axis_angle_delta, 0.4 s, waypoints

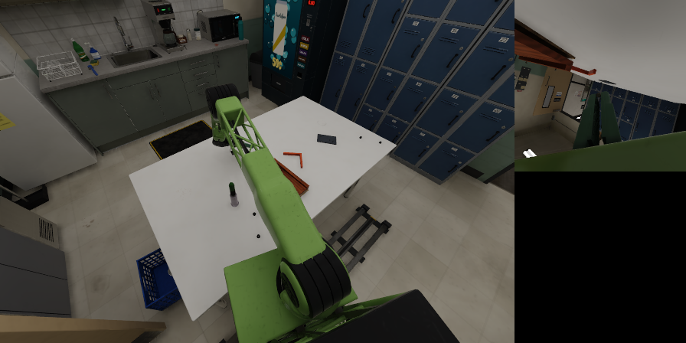R 936 -124 82, -21 -89 -40, 87 2 -50, 6. Base. Head -19 50. Camera 13 169 964, 61 -21 -77, -33 -94 0

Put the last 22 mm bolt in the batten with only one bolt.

position: -2.7 -0.6 1.8; rotation: 0.02 0.70 0.72 44.3; gripper: 0.0
base: 0.0 0.0 0.0
head: 0.1 0.0
